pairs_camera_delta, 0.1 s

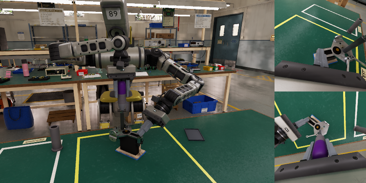R -66 11 755, 0 96 27, -96 7 -27, 36. L 13 171 737, -68 69 -25, -53 -23 82, 0. Base. Camera 1234, -1 -96 -28

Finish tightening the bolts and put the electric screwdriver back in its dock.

R: position x=+2 y=+4 z=+0 rotation rx=+0.3 ry=+0.1 rz=-0.5 grip=-10 | L: position x=+0 y=+9 z=+4 rotation rx=+1.0 ry=+0.4 rz=-0.6 | base forward=+0 left=+0 turn_left=+0.0
